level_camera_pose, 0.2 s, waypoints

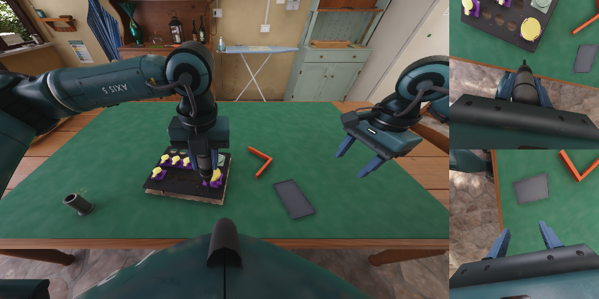R 332 297 258, 0 100 0, -26 0 97, 60. L -47 275 234, 0 100 1, 100 0 1, 35. Base. Head 0 44. Camera 539, 0 70 72, 100 0 0
R583574314500600500474500597060 L488569309500600501600500501035 B500500500 E500500

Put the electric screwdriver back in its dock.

L488569309500600501600500501025 B500502500
